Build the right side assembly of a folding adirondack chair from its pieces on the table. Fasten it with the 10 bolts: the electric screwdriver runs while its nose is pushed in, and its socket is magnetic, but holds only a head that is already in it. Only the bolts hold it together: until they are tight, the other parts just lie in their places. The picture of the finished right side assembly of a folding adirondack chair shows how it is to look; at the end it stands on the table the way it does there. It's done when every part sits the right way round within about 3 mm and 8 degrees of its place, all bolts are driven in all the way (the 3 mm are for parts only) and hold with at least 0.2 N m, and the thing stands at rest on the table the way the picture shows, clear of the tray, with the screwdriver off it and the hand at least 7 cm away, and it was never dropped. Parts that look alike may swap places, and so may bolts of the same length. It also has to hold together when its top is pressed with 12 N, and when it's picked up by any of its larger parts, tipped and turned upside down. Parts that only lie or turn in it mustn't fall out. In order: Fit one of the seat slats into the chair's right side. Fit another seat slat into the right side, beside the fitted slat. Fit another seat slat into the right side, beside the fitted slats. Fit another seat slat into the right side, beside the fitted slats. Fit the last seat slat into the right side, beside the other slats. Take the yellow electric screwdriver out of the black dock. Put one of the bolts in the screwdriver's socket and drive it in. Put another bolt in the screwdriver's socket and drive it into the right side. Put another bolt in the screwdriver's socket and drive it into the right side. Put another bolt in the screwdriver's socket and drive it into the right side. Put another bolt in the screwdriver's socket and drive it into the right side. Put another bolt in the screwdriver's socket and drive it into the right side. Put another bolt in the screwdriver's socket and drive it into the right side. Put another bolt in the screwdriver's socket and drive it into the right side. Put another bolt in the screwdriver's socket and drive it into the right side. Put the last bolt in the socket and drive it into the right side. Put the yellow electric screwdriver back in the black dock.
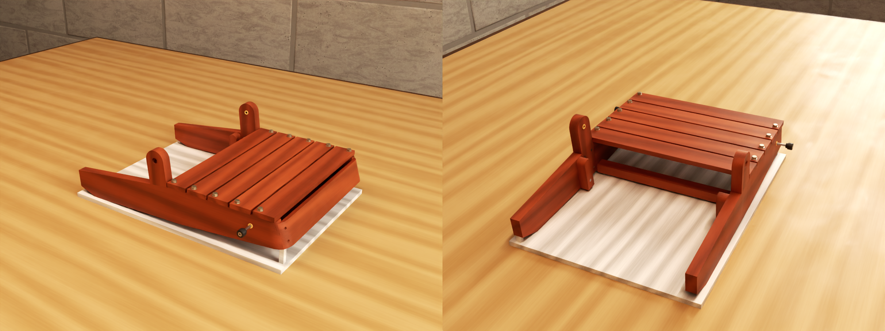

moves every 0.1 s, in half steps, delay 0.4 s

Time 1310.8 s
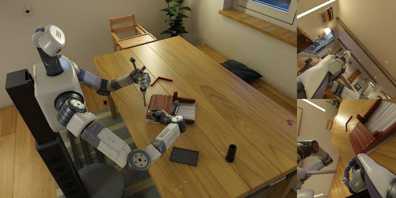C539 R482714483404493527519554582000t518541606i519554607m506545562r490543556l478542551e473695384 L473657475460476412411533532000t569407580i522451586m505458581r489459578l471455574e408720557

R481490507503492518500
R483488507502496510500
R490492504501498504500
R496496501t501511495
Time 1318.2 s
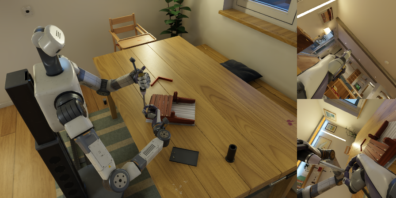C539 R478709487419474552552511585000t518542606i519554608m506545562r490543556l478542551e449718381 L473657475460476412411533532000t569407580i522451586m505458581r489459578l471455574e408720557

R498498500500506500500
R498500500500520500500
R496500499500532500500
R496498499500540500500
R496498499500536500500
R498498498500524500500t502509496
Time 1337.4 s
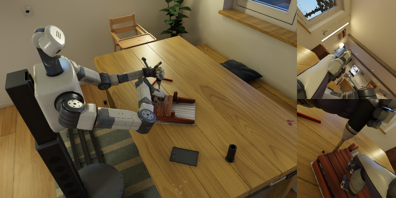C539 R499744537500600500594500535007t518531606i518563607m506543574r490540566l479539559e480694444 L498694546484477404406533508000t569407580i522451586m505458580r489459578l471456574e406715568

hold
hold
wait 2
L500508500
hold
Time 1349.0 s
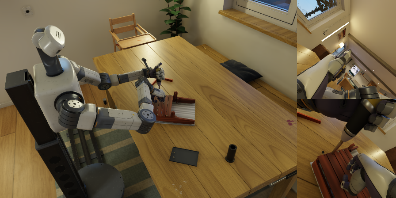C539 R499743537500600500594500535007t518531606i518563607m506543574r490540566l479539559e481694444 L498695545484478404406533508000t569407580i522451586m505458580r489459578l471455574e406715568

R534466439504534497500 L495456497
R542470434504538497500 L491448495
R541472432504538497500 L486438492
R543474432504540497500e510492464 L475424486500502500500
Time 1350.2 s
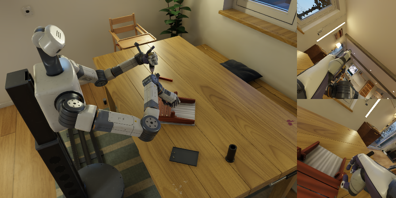C539 R520727506506600506596496474007t518531606i518563607m506543574r490540566l479539559e485690428 L486661539482477404406533510000t569407580i522451586m505459580r489459578l471456574e398714576

R543490432504540497500 L443532465
R545490430504540497500 L464532478502504500500
R545492430504540497500e502492477 L478524488
R545492430504540497500 L491512495
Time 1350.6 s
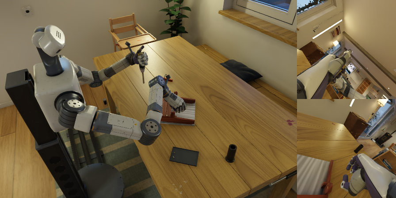C539 R528725493509599507585495448007t518531606i518563607m506543574r490540566l479539559e486689422 L471657529478477405407533514000t569407580i522451586m505459580r489459578l471456574e388717579

R545492431503540495500
R544496434503540495500
R542500436504540497500
R542504434504540497500
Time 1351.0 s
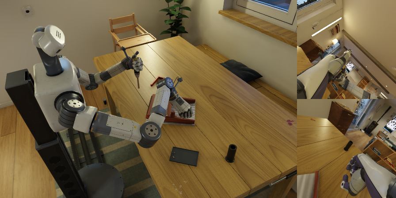C539 R537723479513599506568496427007t518531606i518563607m506543574r490540566l479539559e486689417 L464663525476477406407533515000t569407580i522451586m505459580r489459578l471456574e380721577

R541506432504540497500e503492491
R541506430504540497500
R543504432504538497500
R537506441504534497500
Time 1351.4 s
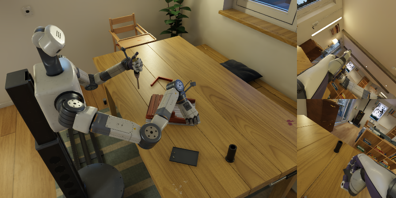C539 R546722465517598505545497411007t518531606i518563607m506543574r490540566l479539559e486688415 L464663525476477406407533516000t569407580i522451586m505459580r489459578l471456574e380721576

R530508450502528498500
R521508466502520498500
R515504479500512498500
R507502491500506498500
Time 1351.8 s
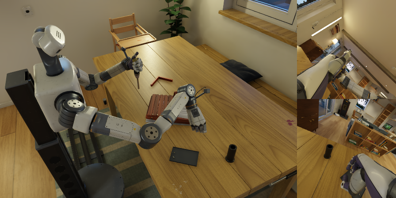C539 R555724452519598503519499402007t518531606i518563607m506543574r490540566l479539559e487687413 L464663525476477406407533516000t569407580i522451586m505459580r489459578l471456574e380721576

hold
hold
hold
hold
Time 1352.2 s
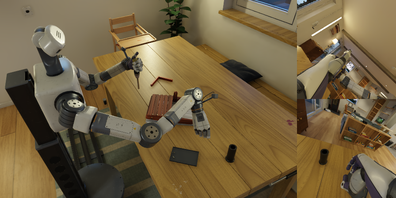C539 R559725445520598501506500400007t518531606i518563607m506543574r490540566l479539559e487686414 L464663525476477406407533516000t569407580i522451586m505459580r489459578l471456574e380721576

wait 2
B500502499
B500509494
R500498500 B500521485
B500534475
B499545468
B498554462
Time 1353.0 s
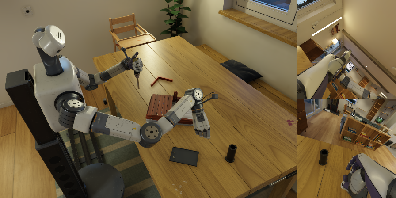C539 R559725445521598501506500400007t518531606i518563607m506543574r490540566l479539559e487686414 L464663525476477406407533516000t569407580i522451586m505459580r489459578l471456574e380721577

B496561457
B493565453
B491567452
B490566452
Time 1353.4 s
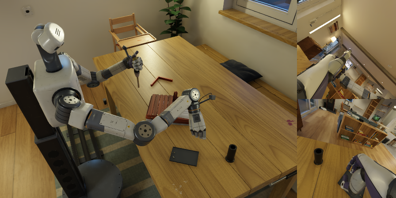C539 R553725444521598500500500400007t518531606i518563607m506543574r490540566l479539559e478686418 L462663530470477407408533522000t569407580i522451586m505459580r489459578l471456574e382721587

B488560456
B486553460
B487546466
B490535473
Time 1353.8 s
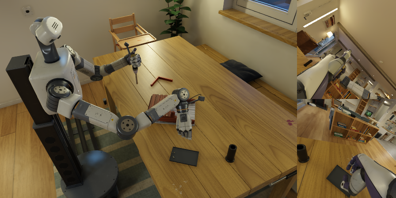C539 R535725444521598497486500401007t518531606i518563607m506543574r490540566l479539560e459686428 L457663541458477412412533534000t569407580i522451586m505459580r489459578l471456574e385721609

B493523482
B496511491
hold
hold
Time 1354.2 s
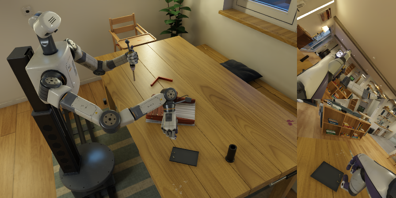C539 R517725445520598495475500403007t518531606i518563607m506543574r490540566l479539559e439686438 L451663551448477418417533544000t569407580i522451586m505459580r489459578l471456574e388721626

hold
hold
hold
hold
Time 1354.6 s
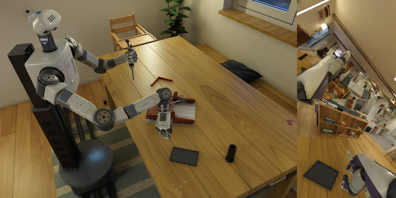C539 R512725446520598494471500404007t518531606i518563607m506543574r490540566l479539559e434686441 L450663553445477420418533547000t569407580i522451586m505459580r489459578l471456574e389721631

hold
hold
hold
hold
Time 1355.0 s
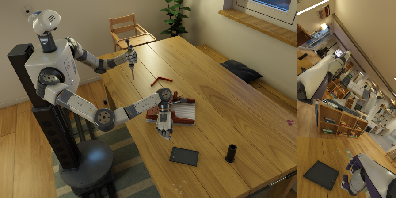C539 R512725446520598494472500404007t518531606i518563607m506543574r490540566l479539559e434686441 L450663553445477420418533547000t569407580i522451586m505459580r489459578l471456574e389721630

hold
hold
hold
hold
hold
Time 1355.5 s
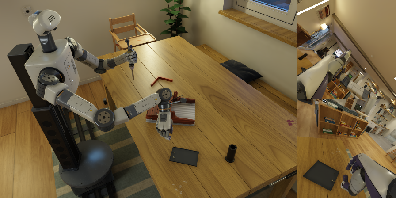C539 R512725445520598494472500404007t518531606i518563607m506543574r490540566l479539559e434686441 L450663553445477420418533547000t569407580i522451586m505459580r489459578l471456574e389721630

hold
R500506500t499491499i499509500 L501498496
R500516502 L504494487502496500500
R500536502t499492500 L507488472500492500500
R502558500 L513482455500486498500
R504576499i500501500 L517478442500482498500
R504580499500498500500 L518476438502480500500
R502570502 L514478449502484500500
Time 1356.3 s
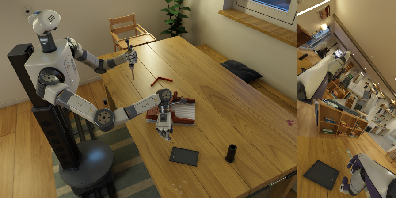C539 R512727446520598494472500404018t517524606i517571607m506543575r490540566l479539559e434687442 L450663552446477419417533546000t569407580i522451586m505459580r489459578l471456574e389721630

R500548502 L510482464502488500500
R500526502 L505488481502492500500
R500510500 L501496492
L500498498
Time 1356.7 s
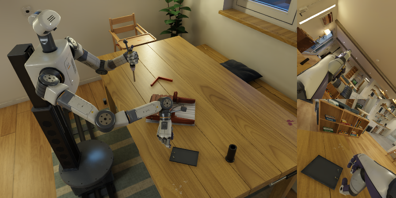C539 R513742445519598494472500404021t517522606i517572607m506544575r490540566l479539559e433692445 L454659540456477413413533536000t569407580i522451586m505459580r489459578l471456574e393722626

hold
hold
hold
hold
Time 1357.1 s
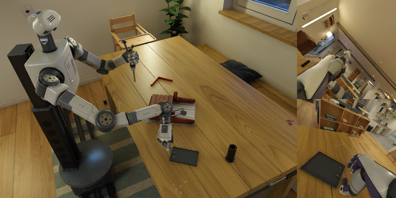C539 R513747446520598494472500404021t517522606i517572608m506544575r490540566l479539559e432694447 L455657537460477411411533532000t569407580i522451586m505459580r489459578l471456574e395721626

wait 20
R500502500t501508500i501492500
R502510500t500505500i500497500m500500499
R504522499t500509498i501492497m500500497r500500498l500501498
R506538499500498500500t501514494i502487493r500500497l501500497
R508546499t502517493i503484492m500500497r500500497l501500497
R508548497500498500500t502514494i502488495m500500497r500500497l501500498
R506540497t501509497i501493499m500500497r500500497l500500498
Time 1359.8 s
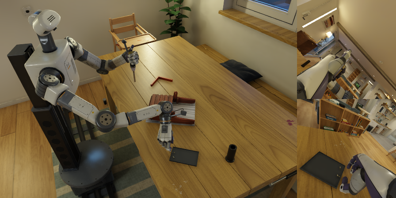C539 R513747446520598494472500404014t517527606i517568608m506544574r490540566l479539559e432694447 L456657537460477411411533532000t569407580i522451586m505459580r489459578l471456574e396721626

R504530497t501505499i501495501m500500497r500500497l500500498
R502520500t499491505i498506505m500500499r500500499l500500499
R500512500i498507505m500500506r500500505l500500504
R500510500i498507504r500500506l500500505
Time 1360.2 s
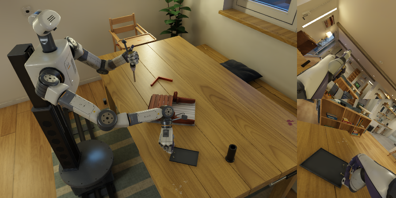C539 R515756446520598495473500404000t518541601i520554601m507544570r490540562l479539556e433696451 L456657537460477411411533532000t569407580i522451586m505459580r489459578l471456574e396721626

R500508500r500501504
R498506500r500500502
R498504500500498500500
R498506500t499498501
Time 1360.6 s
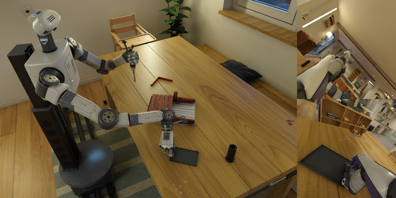C539 R516760445520598495474500404000t518536605i519558606m507543569r490540561l479539556e433697454 L456657537460477411411533532000t569407580i522451586m505459580r489459578l471456574e396721626

hold
hold
hold
Rt499498502
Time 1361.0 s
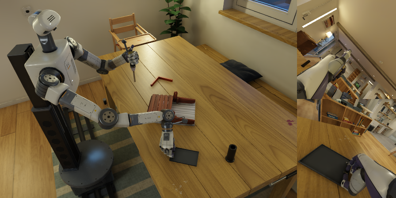C539 R516761445520598494474500403003t518534606i518561608m507543574r490540566l479539560e433697454 L455657537460477411411533532000t569407580i522451586m505459580r489459578l471456574e396721626

Rt498497502
hold
Rt499499500
Rt499502499i500497499m500500499r500500499l500500499
Rt500505498i501495498m500500497r500500497l500500497
Rt500506498i501494498
Rm500500497r500500497
Rt499503499i500497499m500500497r500500497l501501498
Rt499503499m500500497r500500497l501501498
Ri500498500m500500497r500500497l501501498
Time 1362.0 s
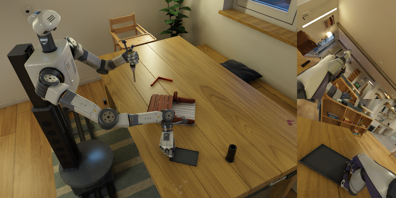C539 R516761445520598495474500403001t518535605i518558607m507543573r490540565l479539558e433697454 L455657537460477411411533532000t569407580i522451586m505459580r489459578l471456574e395721626

Rt499503500i500498500m500500497r500500497l500500498
Rt500503500i501497500m500500497l500500498
Rm500500497r500501497l500500498
Rt500504499i501496499m500500497l500501498
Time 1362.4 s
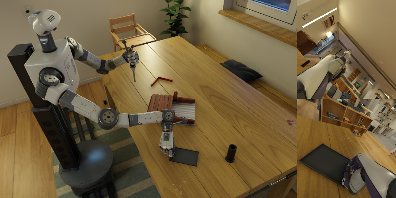C539 R516761445520598495474500403000t519540604i519554605m507544569r490540561l479540555e433697454 L455657537460477411411533532000t569407580i522451586m505459580r489459578l471456574e396721626

Ri500496498m500501498
Rr499501499
Rt499505498m500501499l500501499
Rr499501499
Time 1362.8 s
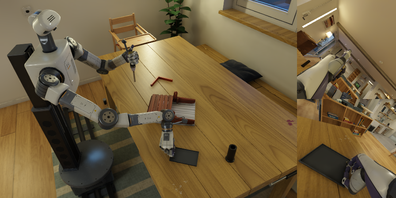C539 R516761445520598495474500403000t519540604i520554606m507544565r490540558l479540553e433697454 L455657537460477411411533532000t569407580i522451586m505459580r489459578l471456574e396721626

Rt500504498r500502499
hold
R500502500
R500498500
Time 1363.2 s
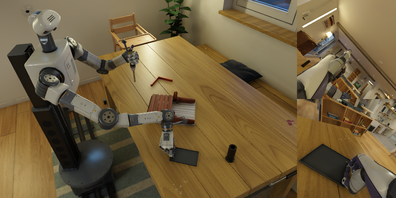C539 R516761445520598495474500403000t519540605i519553607m507545563r490541557l479541551e433697454 L455657537460477411411533532000t569407580i522451586m505459580r489459578l471456574e396721626

R500494500
R498486500e502492488
R498476500t500505498
R500468500
R500466500
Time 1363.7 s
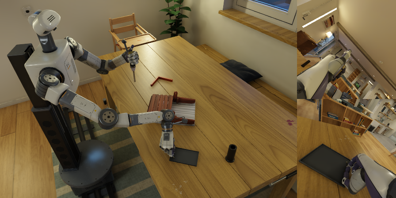C539 R516761445520598495474500403000t519540605i519554607m507545563r490543556l478542551e433697454 L455657537460477411411533532000t569407580i522451586m505459580r489459578l471456574e396721626

R500468500
R500474500
R502484502
hold
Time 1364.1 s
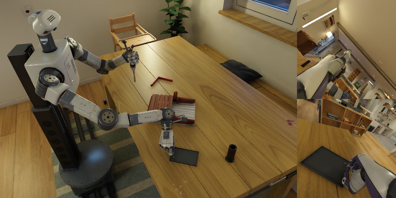C539 R515757445520598495474500403000t519541605i519554607m507545563r490543556l478542551e433696452 L456657537460477411411533532000t569407580i522451586m505459580r489459578l471456574e396721626

hold
hold
hold
hold
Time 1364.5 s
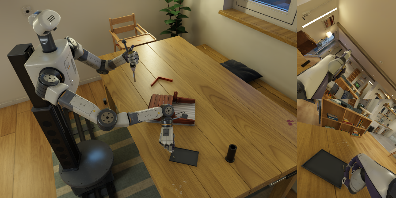C539 R516752445520598495474500403000t518541605i519554607m507545563r490543556l478542551e433694450 L456657537460477411411533532000t569407580i522451586m505459580r489459578l471456574e396721626

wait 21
R496498503500498500500t501508495i502492495m500500501l500500501
R493496507502496500500t501511493i502489493
R487492516504490497500t501512493
R482486525506482497500i501488493m500500499
R476482537509474494500t501512492i501488493l500500499
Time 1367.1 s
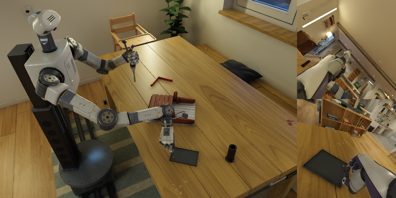C539 R516752446520598495474500403000t519541605i519554607m507545563r490543556l478542551e434694450 L456657537460477411411533532000t569407580i522451586m505459580r489459578l471456574e396721626

R469478546511468494500
R462476553513464496500t502513492
R463474555513462496500e467504451
R467476556513462494500
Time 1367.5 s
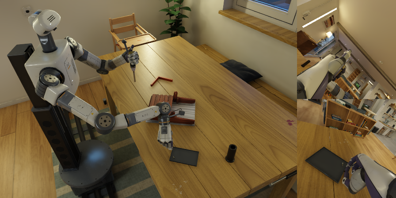C539 R513750450522598499483503401000t518541605i519554607m507545563r490543556l478542552e431696446 L456657537460477411411533532000t569407580i522451586m505459580r489459578l471456574e396721626

R467478556513464494500
R467478556513464494500
R467476556513462496500
R467476554513462496500
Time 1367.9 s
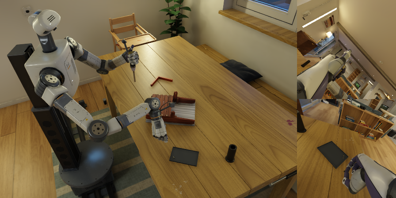C539 R506745461524596513508511401000t518541606i519553607m507545562r490543556l478542551e424698435 L456657537460477411411533532000t569407580i522451586m505459580r489459578l471456574e396721626

R467478554513462494500e481494471
R465478555513462494500
R465478555511462494500
R467476556513464494500
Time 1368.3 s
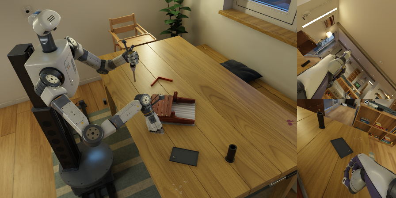C539 R500740473523593527533519408000t518541606i519553608m507545562r490543556l478542551e418699429 L456657537460477411411533532000t569407580i522451586m505459580r489459578l471456574e395721626

R469474558513464494500
R471474558513462494500
R471474556513462496500
R471476556513462496500
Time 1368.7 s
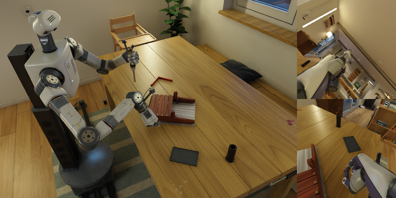C539 R493736484518590540557524421000t518541606i519553608m507545562r490543556l478542551e415698424 L456657537460477411411533532000t569407580i522451586m505459580r489459578l471456574e396721626

R469476556513462494500e494492491
R469478556513462494500
R469474556513464494500
R469474558513464494500
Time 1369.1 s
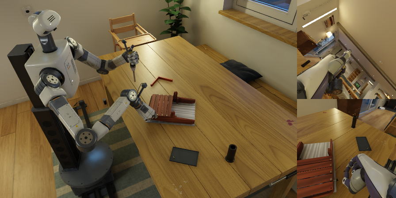C539 R486730496510585551575527440000t518541606i519553608m507545562r490543556l478542551e412698421 L456657537460477411411533532000t569407580i522451586m505459580r489459578l471456574e396721626

R469476558513462494500
R469478558513462494500
R469476558513462494500
R470476560513462494500
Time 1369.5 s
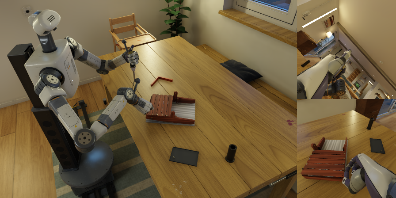C539 R480725508499580560589528464000t518541606i519553608m507545562r490543556l478542551e412697420 L456657537460477411411533532000t569407580i522451586m505459580r489459578l471456574e396721626

R472476560513464494500
R471476558513464496500
R470474560513464496500
R473476555511466494500e520498521
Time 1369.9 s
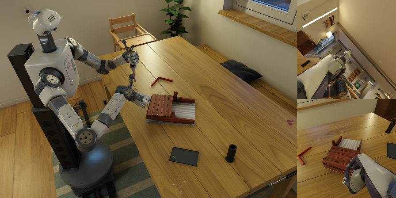C539 R473721520486575564596526491000t518541606i519553608m507545562r490543556l478542551e412698421 L456657537460477411411533532000t569407580i522451586m505459580r489459578l471456574e396721626

R476480549509470494500
R484486535508478497500
R488492522506486499500
R494496511504492499500t503513491
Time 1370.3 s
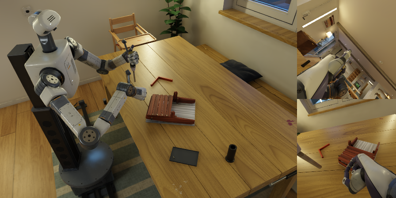C539 R467716531472570565596522517000t518541606i519553608m507545562r490543556l478542551e415699425 L456657537460477411411533532000t569407580i522451586m505459580r489459578l471456574e396721626

R497498505
hold
hold
hold
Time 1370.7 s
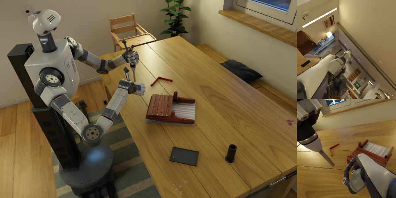C539 R463713538465568564593519531000t518541606i519553608m507545562r490543556l478542551e418699428 L456657537460477411411533532000t569407580i522451586m505459580r489459578l471456574e395720626

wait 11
R500500500503498504500
R500500502505496507500
R503500504509494515500
R503502506510492521500
R503506508513490528500
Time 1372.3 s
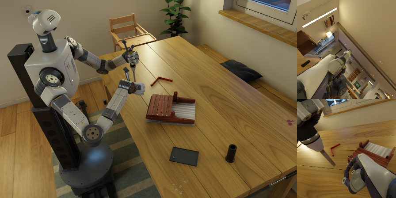C539 R463713538464568564593518532000t518541606i519553607m507545562r490543556l478542551e418699429 L456657537460477411411533532000t569407580i522451586m505459580r489459578l471456574e395720626

R502506510518488532500
R502506510518486533500
R503504508518486532500
R504504510518486532500
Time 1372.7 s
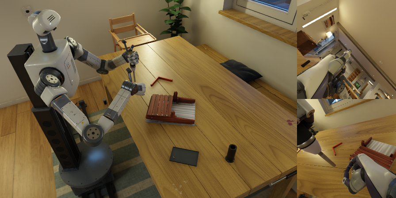C539 R463713539456561566590525537000t518541606i519553607m507545562r490543556l478542551e419699430 L456657537460477411411533532000t569407580i522451586m505459580r489459578l471456574e395720626

R504504510518486533500
R504506511518486533500
R502506512518488533500
R502506512518488533500
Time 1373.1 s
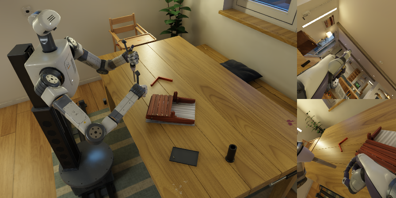C539 R463713541439542567579539548000t518541606i519553607m507545562r490543556l478542551e420702435 L456657537460477411411533532000t569407580i522451586m505459580r489459578l471456574e395720626

R500504510518486533500
R500506512520486533500
R502506512518486532500
R502508512518486532500
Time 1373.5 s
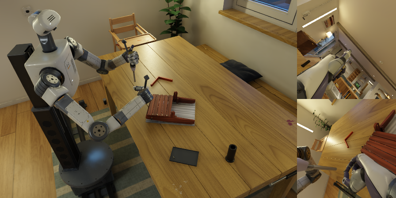C539 R463713543426518564563549560000t518541606i519553607m507545562r490543556l478542551e422706442 L456657537460477411411533532000t569407580i522451586m505459580r489459578l471456574e395720626

R498504512518488532500
R492502514515488530500
R488496514512490524500
R486490515509492517500
